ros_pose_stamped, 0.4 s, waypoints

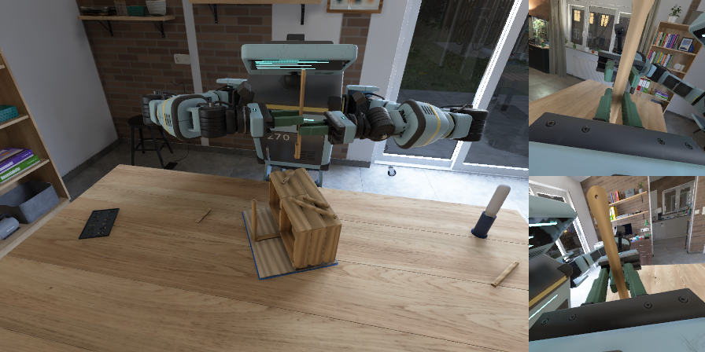R 463 50 1200, -35 94 -1, 94 35 0, 31. L 458 67 1168, 34 -94 0, -94 -34 -1, 18. Base. Camera 1154 114 1468, -82 -18 -54, -21 98 0
right_pose: {position: {x: 0.4629, y: 0.0503, z: 1.2003}, orientation: {x: -0.405, y: -0.583, z: -0.405, w: 0.577}}
right_gripper: {position: 0.0313}
left_pose: {position: {x: 0.4581, y: 0.0668, z: 1.1680}, orientation: {x: 0.577, y: -0.409, z: 0.579, w: 0.405}}
left_gripper: {position: 0.0179}
base: {forward: 0.0000, left: 0.0000, turn_left: 0.000}

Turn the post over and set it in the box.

right_pose: {position: {x: 0.4743, y: 0.0192, z: 1.2004}, orientation: {x: -0.407, y: -0.581, z: -0.407, w: 0.575}}
right_gripper: {position: 0.0343}
left_pose: {position: {x: 0.4580, y: 0.0668, z: 1.1681}, orientation: {x: 0.578, y: -0.408, z: 0.579, w: 0.405}}
left_gripper: {position: 0.0131}
base: {forward: 0.0000, left: 0.0001, turn_left: 0.000}
